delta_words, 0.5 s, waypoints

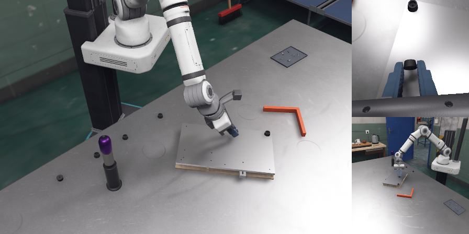R 194 825 765, 56 82 12, 21 0 -98, 19. Base. Camera 1651, 0 71 71, 100 0 0

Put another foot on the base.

R right 4 down 13 near 5 tipright 2 close 5 B500500500
